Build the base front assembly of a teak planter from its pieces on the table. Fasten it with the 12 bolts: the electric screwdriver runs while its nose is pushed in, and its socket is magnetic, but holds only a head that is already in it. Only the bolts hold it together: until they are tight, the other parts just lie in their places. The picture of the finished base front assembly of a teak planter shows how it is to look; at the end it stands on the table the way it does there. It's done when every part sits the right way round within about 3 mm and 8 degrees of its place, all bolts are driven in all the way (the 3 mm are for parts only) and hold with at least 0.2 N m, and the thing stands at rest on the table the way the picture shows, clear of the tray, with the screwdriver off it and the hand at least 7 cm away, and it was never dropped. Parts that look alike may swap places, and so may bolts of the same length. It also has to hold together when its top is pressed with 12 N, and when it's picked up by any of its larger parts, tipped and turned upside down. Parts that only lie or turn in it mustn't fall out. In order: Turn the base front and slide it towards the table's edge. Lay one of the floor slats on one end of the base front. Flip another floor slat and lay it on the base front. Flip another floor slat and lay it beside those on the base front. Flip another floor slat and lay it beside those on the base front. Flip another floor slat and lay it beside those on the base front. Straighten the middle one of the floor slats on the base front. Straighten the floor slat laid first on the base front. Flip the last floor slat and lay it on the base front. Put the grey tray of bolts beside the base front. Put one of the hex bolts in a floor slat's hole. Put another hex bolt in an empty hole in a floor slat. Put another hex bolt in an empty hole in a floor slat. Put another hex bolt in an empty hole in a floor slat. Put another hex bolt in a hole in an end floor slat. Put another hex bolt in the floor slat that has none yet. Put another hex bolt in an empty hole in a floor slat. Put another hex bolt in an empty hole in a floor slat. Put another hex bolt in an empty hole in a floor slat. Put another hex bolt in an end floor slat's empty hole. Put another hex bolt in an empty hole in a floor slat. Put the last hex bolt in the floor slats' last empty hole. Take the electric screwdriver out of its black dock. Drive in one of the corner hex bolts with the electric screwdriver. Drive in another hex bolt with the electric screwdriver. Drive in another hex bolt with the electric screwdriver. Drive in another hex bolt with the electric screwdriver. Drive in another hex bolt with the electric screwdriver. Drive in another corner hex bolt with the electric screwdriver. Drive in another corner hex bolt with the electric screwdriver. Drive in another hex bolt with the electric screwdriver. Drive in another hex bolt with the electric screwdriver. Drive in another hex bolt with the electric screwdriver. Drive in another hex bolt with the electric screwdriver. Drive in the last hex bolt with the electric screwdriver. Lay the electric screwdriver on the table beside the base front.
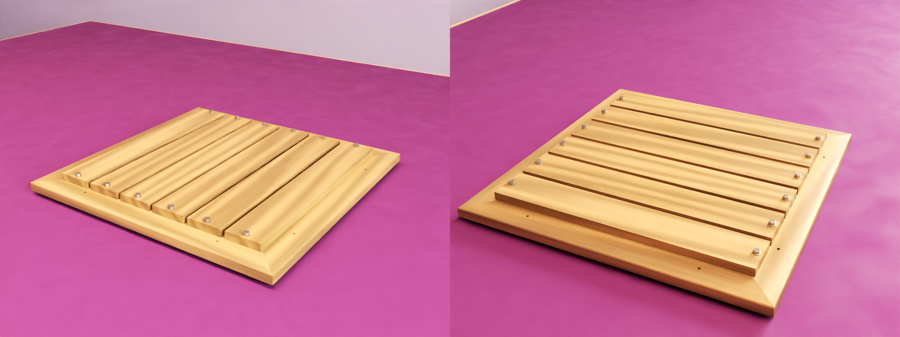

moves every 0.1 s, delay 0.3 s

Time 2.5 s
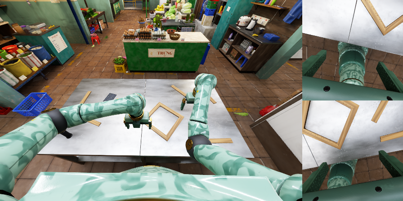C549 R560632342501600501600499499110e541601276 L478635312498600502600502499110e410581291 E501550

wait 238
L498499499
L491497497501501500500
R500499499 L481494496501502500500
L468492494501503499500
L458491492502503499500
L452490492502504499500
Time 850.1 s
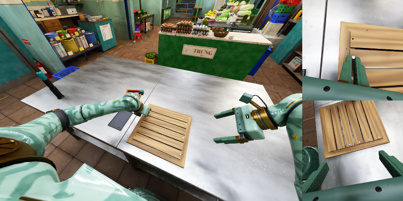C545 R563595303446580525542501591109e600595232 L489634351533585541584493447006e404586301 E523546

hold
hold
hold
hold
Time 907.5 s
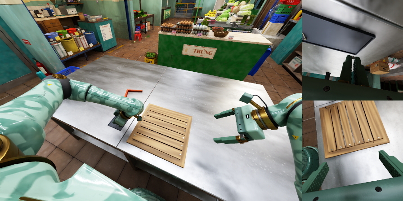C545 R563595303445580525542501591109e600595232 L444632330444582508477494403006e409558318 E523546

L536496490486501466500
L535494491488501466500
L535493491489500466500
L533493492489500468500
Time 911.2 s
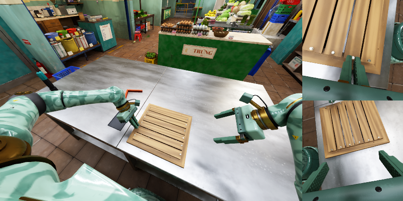C545 R563595303446580525542501591109e600595232 L477630322545585471463489408006e391565304 E523546

L501501499506500498500
L501501499506500498500
L501501500505500498500
L501501500504500498500
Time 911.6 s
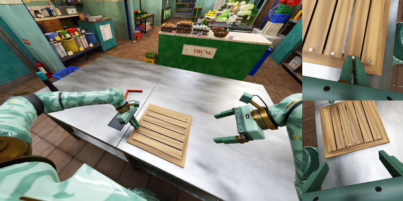C545 R563595303446580525542501591109e600595232 L478631322547585477462496407006e389565303 E523546

L500501500
L500501499
L500501499
L500502499
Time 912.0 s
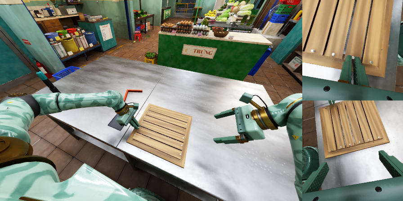C545 R563595303446580525542501591109e600595232 L478631322549585482462502407006e388565302 E523546

L499502499
L499503499
hold
L499504499
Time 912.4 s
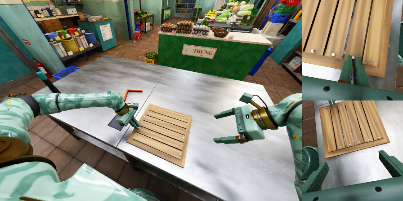C545 R563595303446580525542501591109e600595232 L478631322549585482462502407006e388565302 E523546

L499500499
hold
hold
hold
hold
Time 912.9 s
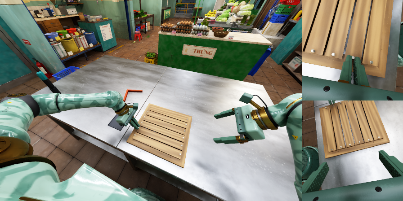C545 R563595303446580525542501591109e600595232 L478631322549585482462502407006e388565302 E523546

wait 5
L500499499
L500498500
hold
L500498500
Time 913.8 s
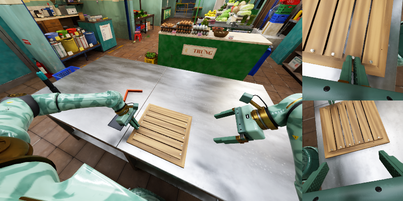C545 R563595303446580525542501591109e600595232 L478631322549585482462501407006e388565302 E523546

hold
hold
hold
hold
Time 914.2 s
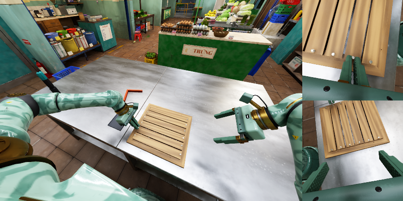C545 R563595303446580525542501591109e600595232 L478631322549585482462502407006e388565302 E523546

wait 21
L499500500
L497500500
hold
L499500499
L500501499
hold
L500501500
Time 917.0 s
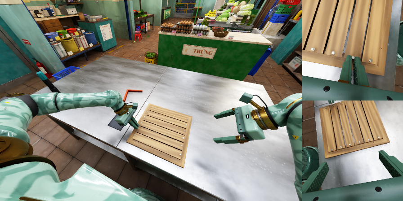C545 R563595303446580525542501591109e600595232 L477631322549585482462502407006e387565301 E523546

L500501499
L500501499
hold
L499502500
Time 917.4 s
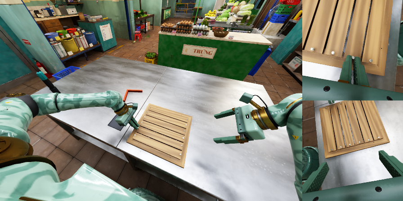C545 R563595303446580525542501591109e600595232 L477631322549585482462502407006e387565301 E523546

L499503499
L499504499
L500500500500500500500
hold
L500500500
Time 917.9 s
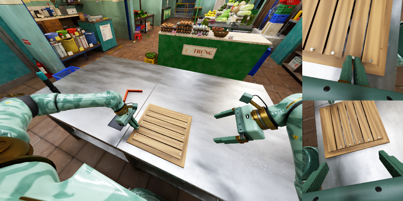C545 R563595303446580525542501591109e600595232 L477632322550585482462502407006e387565301 E523546

hold
hold
hold
hold
hold
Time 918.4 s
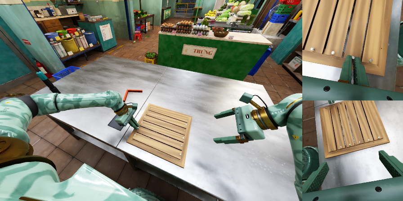C545 R563595303446580525542501591109e600595232 L477631322549585482462502407006e387565301 E523546

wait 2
L499500499
L499498499
L500497500500500501500
L500496501
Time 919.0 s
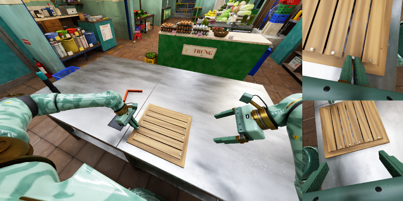C545 R563595303446580525542501591109e600595232 L477631322550585482462502407006e387565301 E523546

L500496500
L500497500
hold
hold
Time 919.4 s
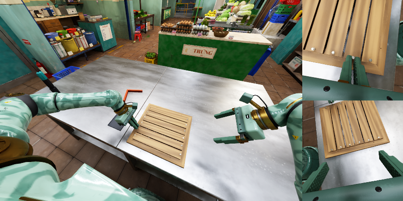C545 R563595303446580525542501591109e600595232 L477630322549585481462501407006e387564301 E523546

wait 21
L501500499
L501501499
L501502499
L500502499
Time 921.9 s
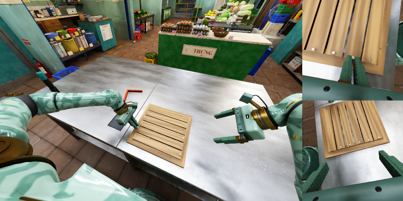C545 R563595303446580525542501591109e600595232 L477630322549585482462501407006e387564301 E523546

L500502499
hold
L500501499
hold
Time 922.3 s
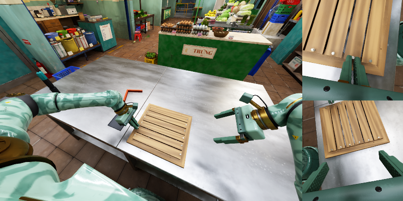C545 R563595303446580525542501591109e600595232 L478631322549585481462501407006e387565301 E523546

hold
L500500500
L500501500
hold
L500501500
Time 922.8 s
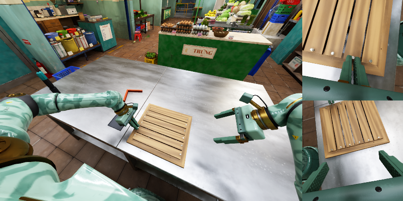C545 R563595303446580525542501591109e600595232 L478631322549585481462501407006e387565301 E523546

L499502500
L499503499
L500503499
L499502499
